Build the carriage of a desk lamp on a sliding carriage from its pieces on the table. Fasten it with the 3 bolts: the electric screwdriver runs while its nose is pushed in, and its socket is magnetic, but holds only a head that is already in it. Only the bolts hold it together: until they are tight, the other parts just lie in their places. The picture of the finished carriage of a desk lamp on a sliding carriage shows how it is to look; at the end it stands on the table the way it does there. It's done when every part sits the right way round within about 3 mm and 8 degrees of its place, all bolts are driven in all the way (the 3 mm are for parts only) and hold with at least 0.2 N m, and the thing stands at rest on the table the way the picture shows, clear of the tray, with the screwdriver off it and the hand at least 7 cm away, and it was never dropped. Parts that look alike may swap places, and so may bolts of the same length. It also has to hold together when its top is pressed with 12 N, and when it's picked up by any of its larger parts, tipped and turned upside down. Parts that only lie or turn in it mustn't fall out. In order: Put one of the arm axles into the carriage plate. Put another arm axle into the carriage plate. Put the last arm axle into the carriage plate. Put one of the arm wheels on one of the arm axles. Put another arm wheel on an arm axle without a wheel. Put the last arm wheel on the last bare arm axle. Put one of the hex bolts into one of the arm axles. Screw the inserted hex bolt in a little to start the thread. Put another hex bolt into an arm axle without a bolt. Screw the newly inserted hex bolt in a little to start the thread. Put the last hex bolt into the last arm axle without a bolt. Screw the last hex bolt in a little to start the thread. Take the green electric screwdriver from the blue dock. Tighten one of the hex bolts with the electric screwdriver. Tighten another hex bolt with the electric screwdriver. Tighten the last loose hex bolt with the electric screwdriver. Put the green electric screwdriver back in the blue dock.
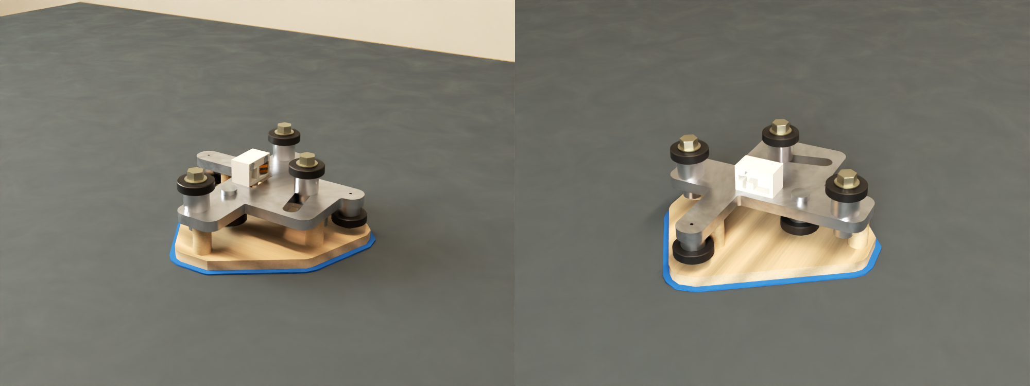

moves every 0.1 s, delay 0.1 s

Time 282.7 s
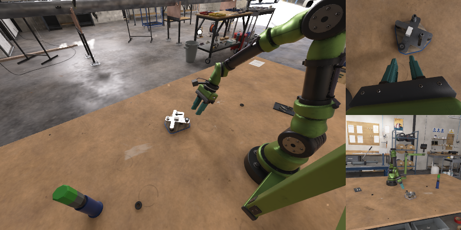C544 R534612377461591483460500592033e586508337

R549507524500516500500
R549506524500516499500
R548506525500516499500
R548508524500516500500
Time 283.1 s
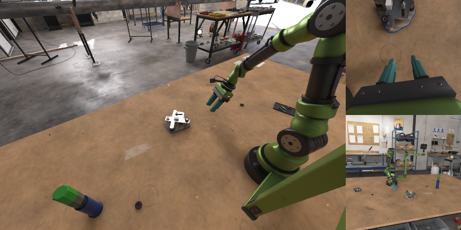C544 R555615388458591493483500599042e591508339

R549508525500516500500
R549508525500516499500
R549507525500516499500
R550506524500516500500
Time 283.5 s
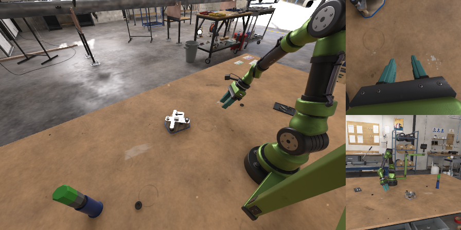C544 R576619399458591503508500600042e596510344

R550506524500516500500
R549507524500516500500
R548509523500516499500
R542511520501514499500
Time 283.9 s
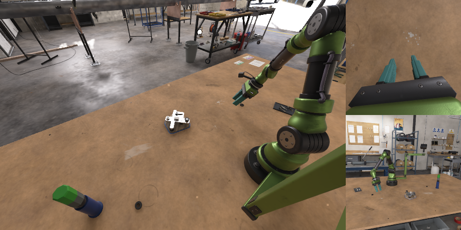C544 R597621410459591513531501595042e601513352

R530513514501509500500
R517511508500505500500
R506505503
R501501501
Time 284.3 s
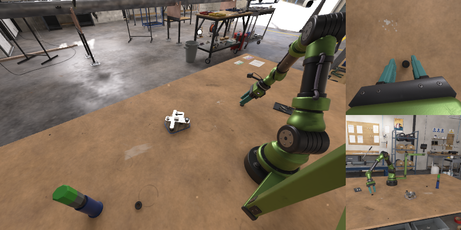C544 R611626416462591518545501589042e605518359

hold
hold
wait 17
R500501500
R500506500
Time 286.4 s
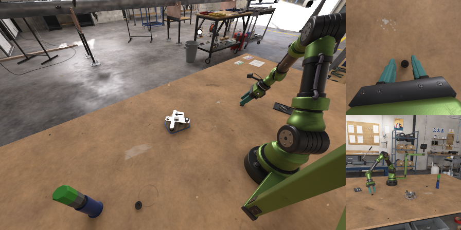C544 R611627416462591519545500589042e605518359

R501513500
R501515499e507506506
R501512500
R500506500
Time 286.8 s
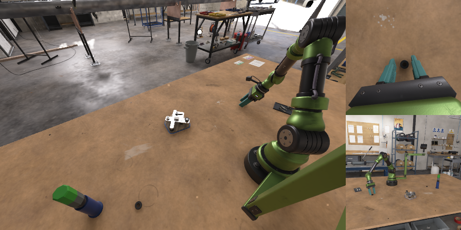C544 R611632416462591519545500589042e607520361

hold
hold
R499501500500500500493
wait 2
R500501500500500500504
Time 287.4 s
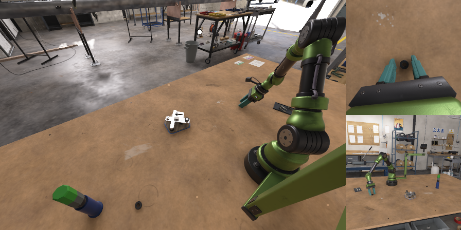C544 R611633416463591519545500589042e607521362

R500501500500500500493
hold
hold
R500501500500500500504
hold
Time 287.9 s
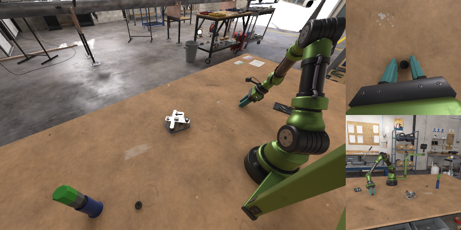C544 R611633416463591519545500589035e607521362

R500501500500500500493
hold
R500501500500500500493
hold
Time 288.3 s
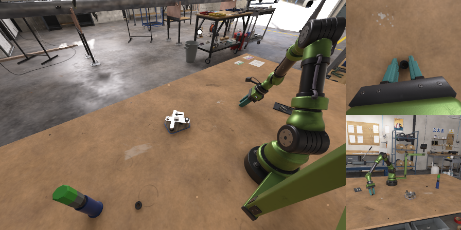C544 R611633416463591519545500589030e607521362

R499501500500500500493
hold
hold
R500501500500500501504
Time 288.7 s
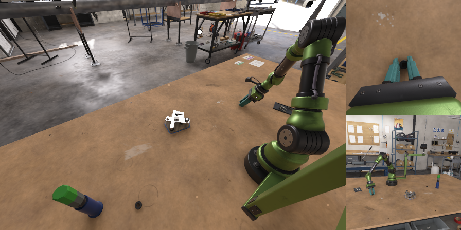C544 R611633416463591519545500589023e607521362

hold
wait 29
R499500500
R494492499500499500500
R487482498501497501500
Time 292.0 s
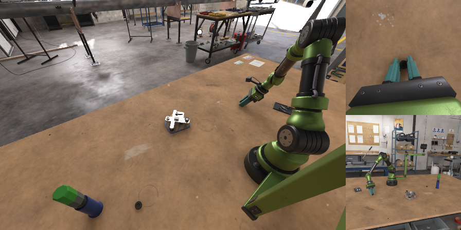C544 R611633416462591519545500589023e608521362

R473480493502492503500
R457484489502487505500
R448488486502484506500
R447490484502484507500
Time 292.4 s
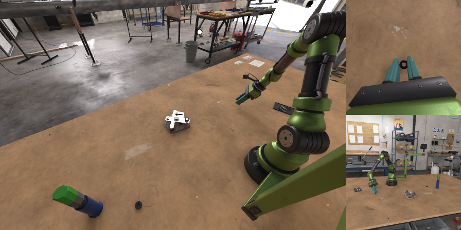C544 R600625413457589516535500594023e604516356

R446492484501484507500
R446493485501484507500
R446493485501484507500
R446492485500484507500
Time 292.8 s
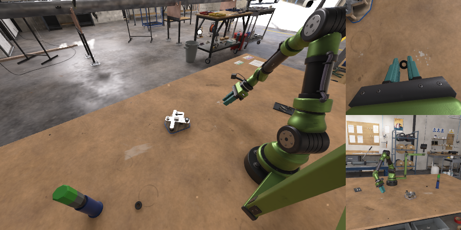C544 R576622406445584506511500599023e600514353

R446491485499484507500
R447492485499484507500
R447492485499484508500
R446493485499484508500
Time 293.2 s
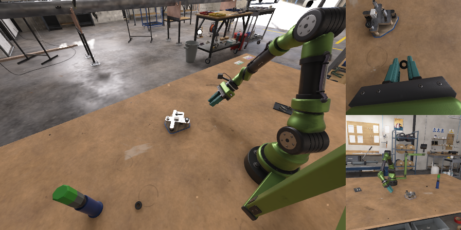C544 R553618399437578492487500599023e595515353

R447493484499484507500
R448492484498484506500
R448493485498484506500
R450495486497485506500
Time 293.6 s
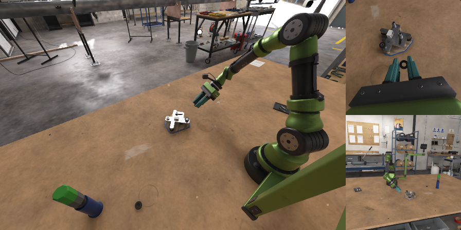C544 R530615392434571474464500593023e589518357

R462500490498489505500
R475505494498493504500
R488505498499496502500
hold
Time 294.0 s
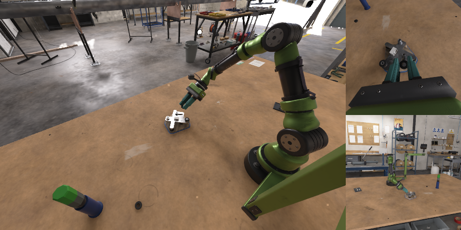C544 R514615387435565460448500585023e582524363

R500500500
hold
hold
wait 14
R497501499
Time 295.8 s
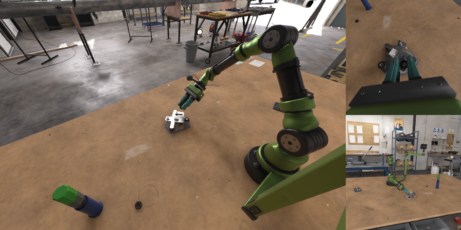C544 R513615387435564459447500585023e581525363

R493502496
R491503494
R491504494
R492505495
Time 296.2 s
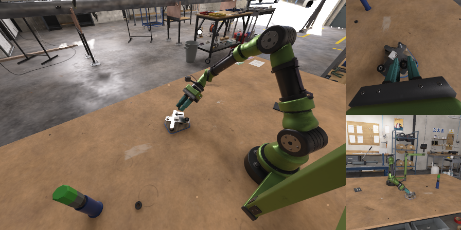C544 R510616385435564459447500585023e580525363

R494504496
R495503497
R496502497
R496501497
